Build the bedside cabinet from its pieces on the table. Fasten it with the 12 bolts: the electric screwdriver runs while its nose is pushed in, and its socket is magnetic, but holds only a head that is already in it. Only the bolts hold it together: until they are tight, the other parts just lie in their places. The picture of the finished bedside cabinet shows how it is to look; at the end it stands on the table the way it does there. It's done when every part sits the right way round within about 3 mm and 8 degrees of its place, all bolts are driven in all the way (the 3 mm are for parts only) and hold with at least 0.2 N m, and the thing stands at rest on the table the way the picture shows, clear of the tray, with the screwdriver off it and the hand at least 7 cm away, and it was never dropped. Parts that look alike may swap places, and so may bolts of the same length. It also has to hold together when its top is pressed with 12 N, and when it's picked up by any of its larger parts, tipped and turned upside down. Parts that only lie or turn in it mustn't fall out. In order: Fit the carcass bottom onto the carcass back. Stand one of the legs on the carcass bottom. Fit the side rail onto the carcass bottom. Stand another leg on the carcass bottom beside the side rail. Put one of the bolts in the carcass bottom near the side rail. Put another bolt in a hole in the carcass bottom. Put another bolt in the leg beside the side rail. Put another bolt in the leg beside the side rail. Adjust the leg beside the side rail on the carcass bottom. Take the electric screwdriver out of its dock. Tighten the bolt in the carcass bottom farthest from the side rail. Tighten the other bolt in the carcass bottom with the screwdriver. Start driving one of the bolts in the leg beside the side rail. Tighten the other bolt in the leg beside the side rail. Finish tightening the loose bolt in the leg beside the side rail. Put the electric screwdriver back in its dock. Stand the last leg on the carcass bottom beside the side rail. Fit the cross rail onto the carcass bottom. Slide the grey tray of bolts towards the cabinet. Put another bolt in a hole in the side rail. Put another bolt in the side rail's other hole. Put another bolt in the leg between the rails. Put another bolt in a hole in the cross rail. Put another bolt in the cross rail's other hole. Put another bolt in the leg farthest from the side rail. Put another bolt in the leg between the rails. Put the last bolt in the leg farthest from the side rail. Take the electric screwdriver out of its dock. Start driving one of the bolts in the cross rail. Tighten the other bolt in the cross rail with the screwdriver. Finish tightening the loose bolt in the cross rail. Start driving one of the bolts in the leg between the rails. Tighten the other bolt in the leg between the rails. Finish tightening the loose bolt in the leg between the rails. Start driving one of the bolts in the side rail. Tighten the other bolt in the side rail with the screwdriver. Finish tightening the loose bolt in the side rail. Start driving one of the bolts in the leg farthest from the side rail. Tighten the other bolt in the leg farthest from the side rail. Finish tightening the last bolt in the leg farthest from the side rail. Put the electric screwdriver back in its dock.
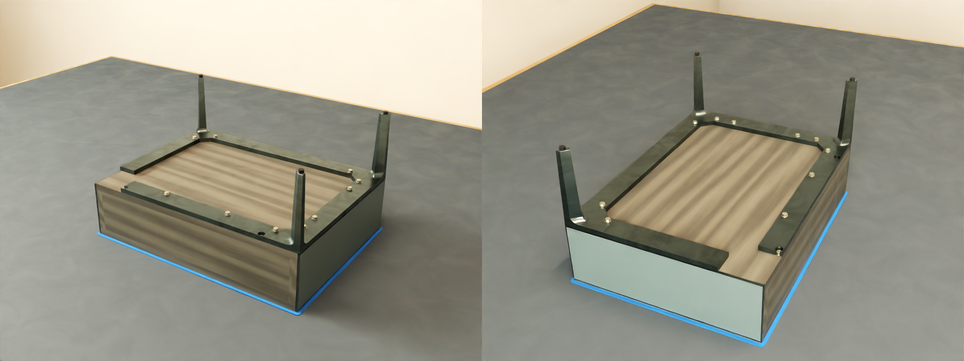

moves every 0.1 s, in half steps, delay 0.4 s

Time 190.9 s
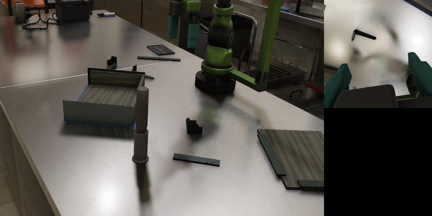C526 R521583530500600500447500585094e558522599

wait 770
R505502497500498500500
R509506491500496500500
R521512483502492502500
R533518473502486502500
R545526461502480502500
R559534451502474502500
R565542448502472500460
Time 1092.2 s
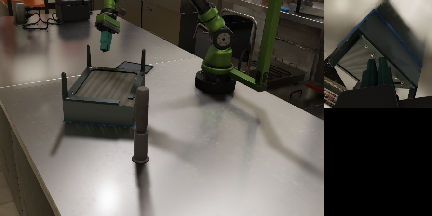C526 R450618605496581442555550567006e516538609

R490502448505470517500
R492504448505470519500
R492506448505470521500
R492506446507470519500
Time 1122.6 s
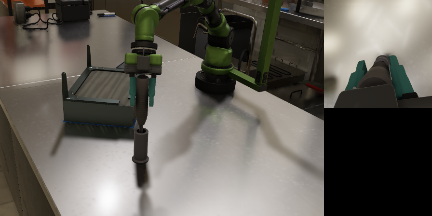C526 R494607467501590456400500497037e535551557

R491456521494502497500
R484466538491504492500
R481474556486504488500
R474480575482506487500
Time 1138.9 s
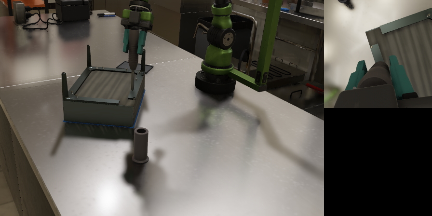C526 R483597539489590457403499523037e552522603

R500508500
hold
hold
R500504500
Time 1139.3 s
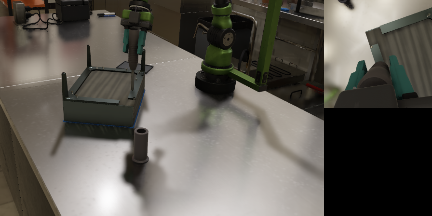C526 R482597539490590457403500523037e551522603

R500498500
R500488500
R500480500
R499470504
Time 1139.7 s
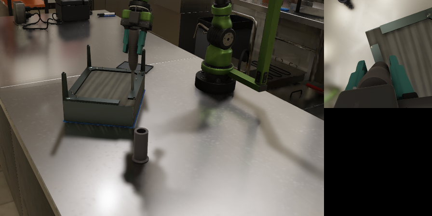C526 R482597539490590457403500523037e551522603

R498470510
R495480521
R493492531
R492500539
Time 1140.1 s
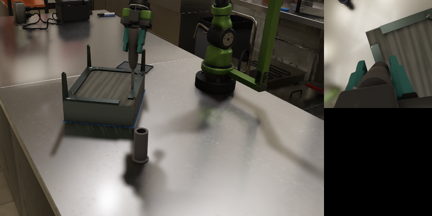C526 R482595539490590457403500523037e552522603

R491502543
R492504535
R494504523
R498500510
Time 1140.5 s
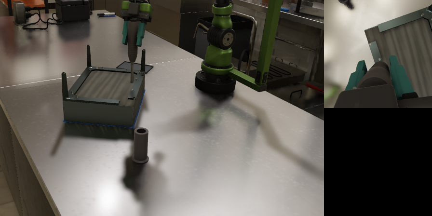C526 R481591544490590457403500523037e554522605

hold
R500498500
hold
hold
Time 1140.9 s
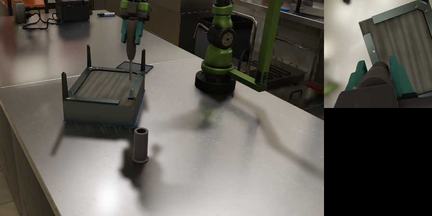C526 R480592551490590457403500523037e554521606

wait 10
R500504500
R500512502
R502518502
R502522502
R502518502
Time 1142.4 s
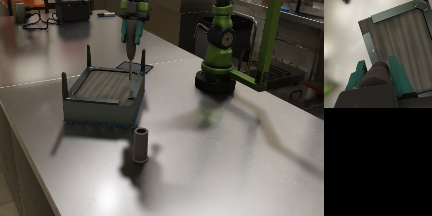C526 R480592551490590457403500523037e554521606

R502510500
R506504499
R509500497
hold
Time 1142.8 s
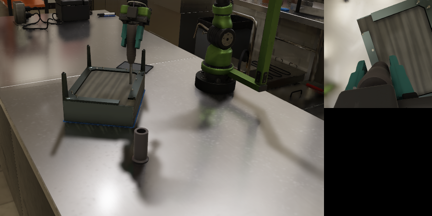C526 R480597551490590457403500523037e554522606

R505498497
R503498496
R501496494
R497494495
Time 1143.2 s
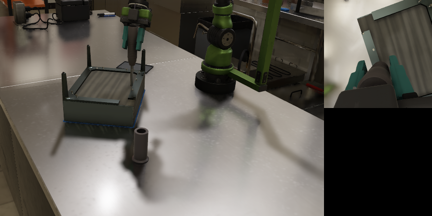C526 R481598551489590457403499523037e554521606

R494492497
R495484495
R498474489
R505474470
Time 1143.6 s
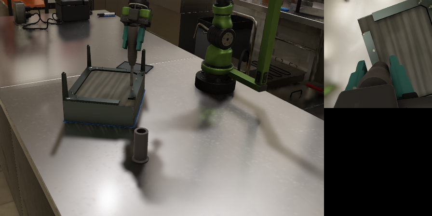C526 R481597550489590457403499523037e554521606

R510484453
R509492455
R507496467
R503498480
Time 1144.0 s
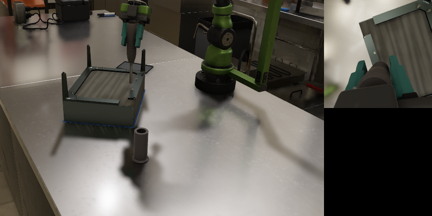C526 R480593548490590457403500523037e554522606

hold
R500498500
hold
hold
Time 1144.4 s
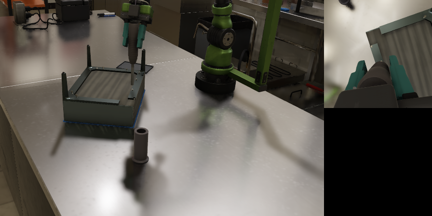C526 R482592540490590457403500523037e553522604

hold
hold
hold
hold
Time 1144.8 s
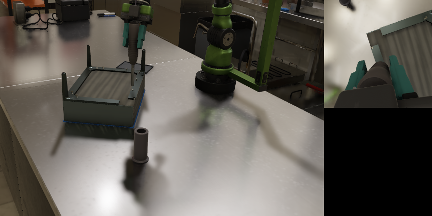C526 R482592539490590457403500523037e552522603

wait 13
R500500500
R500504500
R500506500
R500508500
R500508500
R500506500
R500504500
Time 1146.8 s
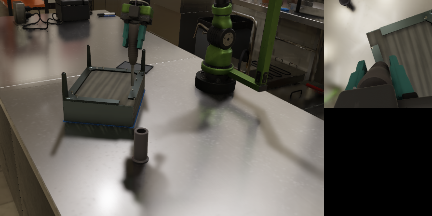C526 R482593539490590457403500523037e552522603

R500506500
R500506500
R502506500
R502506500
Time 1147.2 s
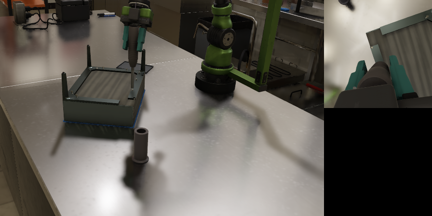C526 R482595539490590457403500523037e552522603

R500508500
R500508500
R500508500
hold
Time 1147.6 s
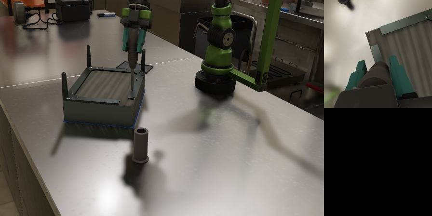C526 R482596539490590457403500523037e552522603

R502508500
hold
hold
hold
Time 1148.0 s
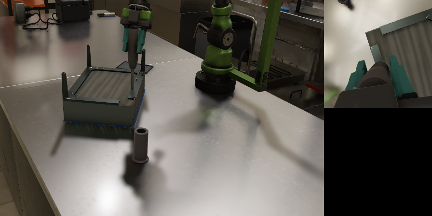C526 R482596539489590457403499523037e551522603

hold
hold
R502508498
R502510498
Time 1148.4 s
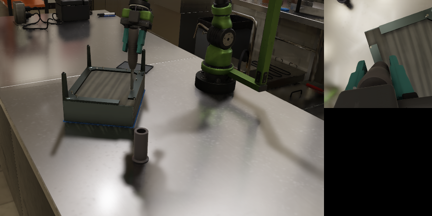C526 R482596540489590458403499523037e552522603

hold
hold
hold
hold
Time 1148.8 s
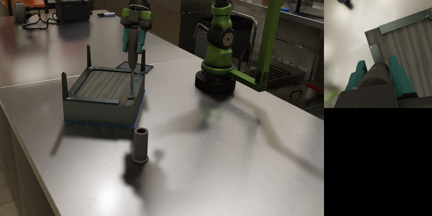C526 R482596540489590458403499523037e552522603

hold
hold
R500510500
hold
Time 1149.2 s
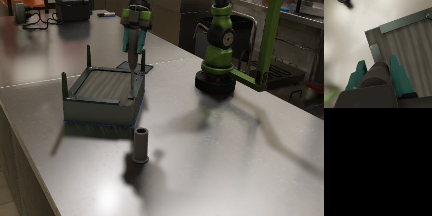C526 R482597540489590458403499523037e551522603

hold
R500508500
R500510500
hold
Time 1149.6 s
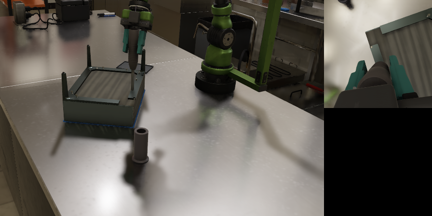C526 R482597539490590458403500523037e551522603

R500510500
hold
hold
R500510498
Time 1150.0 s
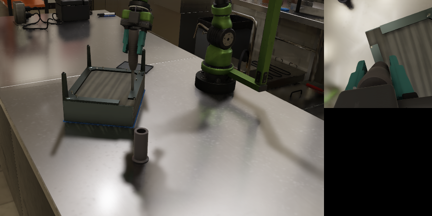C526 R482597539490590457403500523037e551522603

hold
R500510500
R500510500
hold
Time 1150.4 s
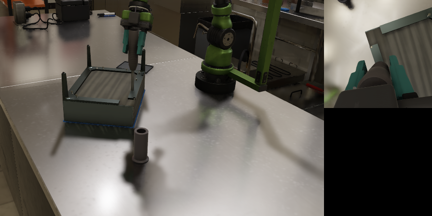C526 R482598539490590457403500523037e551522603

hold
hold
R500510500
hold
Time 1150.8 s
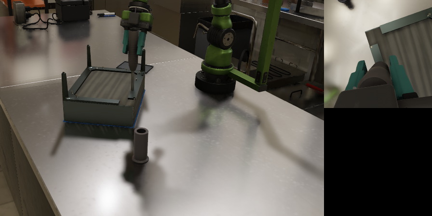C526 R482598539490590457403500523037e551522603

R500512500
hold
R500510500
hold
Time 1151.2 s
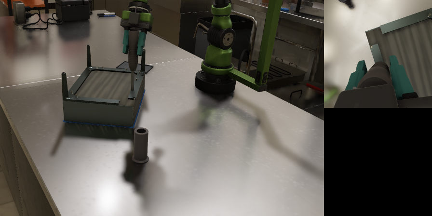C526 R482598539490590457402500522037e551522603

hold
hold
hold
R500512500
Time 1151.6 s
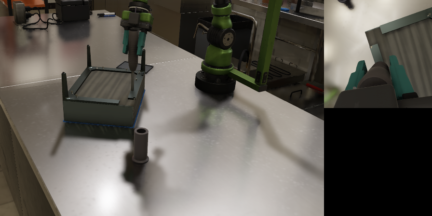C526 R482598539490590457403500523037e551522603

hold
R500510500
hold
hold
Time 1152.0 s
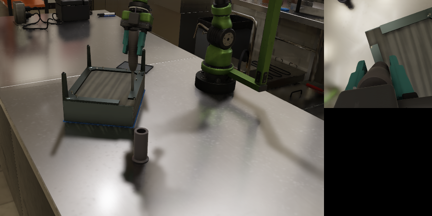C526 R482598539490590457403500523037e551522603

hold
hold
hold
hold
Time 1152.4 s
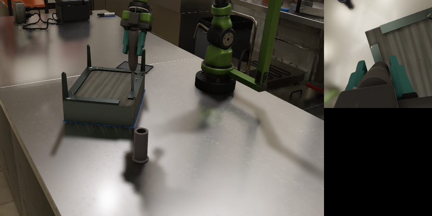C526 R482598539490590457403500523037e551522603

hold
hold
hold
hold
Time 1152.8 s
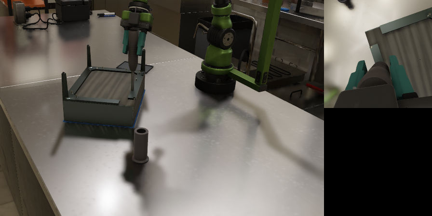C526 R482598539490590457403500523037e551522603

hold
hold
hold
hold
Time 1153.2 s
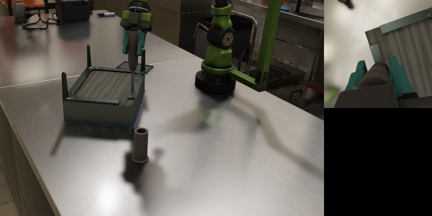C526 R482598539490590457403500523037e551522603

hold
hold
R500508498
R500502498
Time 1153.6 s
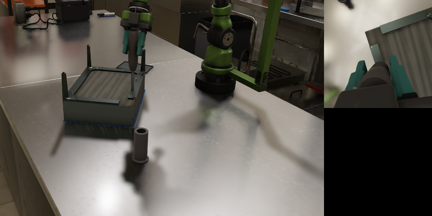C526 R482598539490590457403500523037e551522603

R500494500
R500484500
R500476502
R501466504
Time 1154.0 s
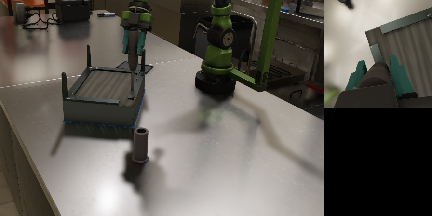C526 R482598539490590457403500523037e551522603

R501474518
R502482535
R506492554
R507500568
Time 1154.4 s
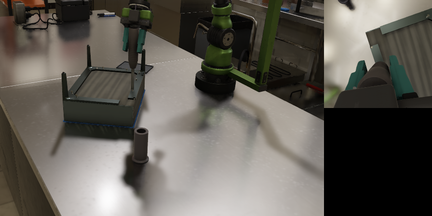C526 R482595539490590457403500523037e552522603

R507504572
R505504570
R504504551
R503502533
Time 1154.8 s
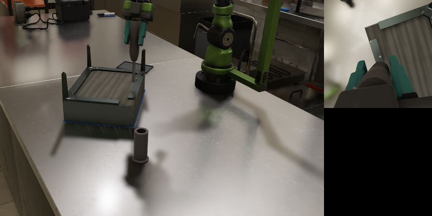C526 R483591545489590457403499523037e556521606

R501500516
hold
hold
hold
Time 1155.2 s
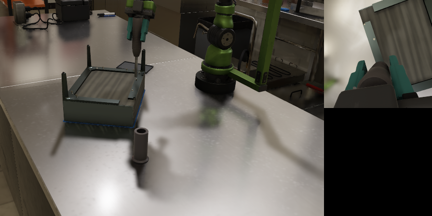C526 R484592560490590457403500523037e561521610

hold
hold
hold
hold
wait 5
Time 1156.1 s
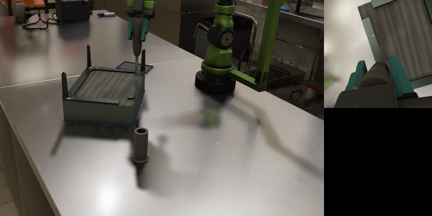C526 R484592562490590457403500523037e561521610

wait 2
R500502500
R502506502
R502508502
R500506500
R500506500
R500506500
R500506500
R500506500
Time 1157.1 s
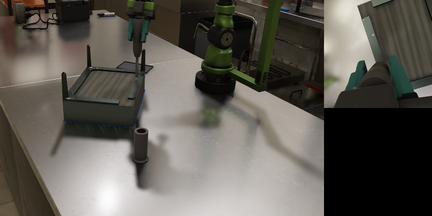C526 R484594562490590457403500523037e561521610

R500508500
R500510500
hold
R502510500
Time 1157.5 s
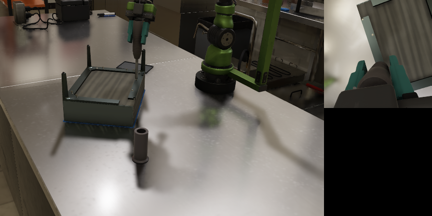C526 R484595562490590457403500523037e561521610

R502510500
hold
R502508498
hold
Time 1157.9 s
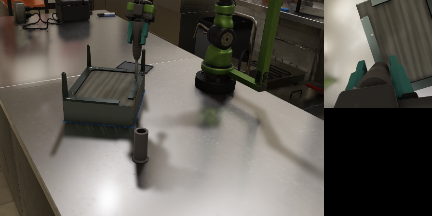C526 R484596562489590457403499523037e561521610

hold
hold
hold
hold
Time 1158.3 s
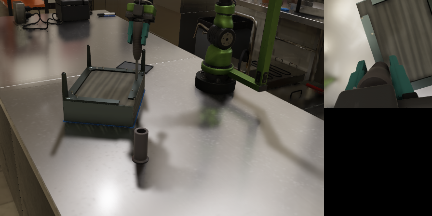C526 R484596562490590458403500523037e560521610

hold
R500510500
R503512496
hold
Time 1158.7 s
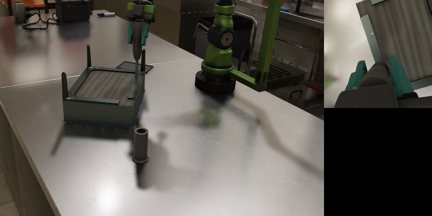C526 R484596563490590458403500523037e560521610

hold
hold
hold
hold
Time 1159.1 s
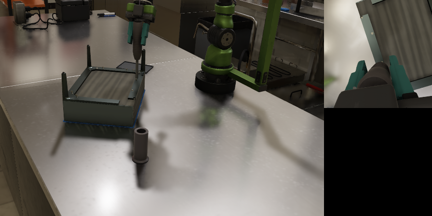C526 R484596562490590458403500523037e560521610

hold
hold
hold
hold
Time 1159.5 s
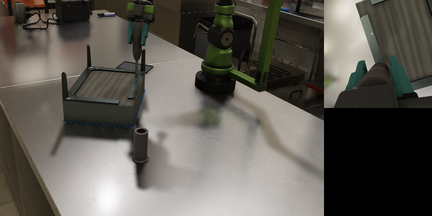C526 R484596563490590458403500523037e560521610

hold
hold
hold
hold
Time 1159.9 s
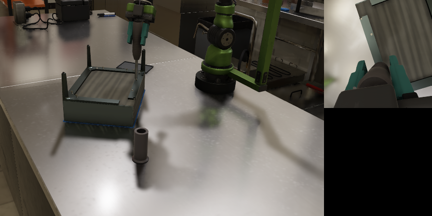C526 R484596563489590458403499523037e560521610

hold
R500510498
hold
hold
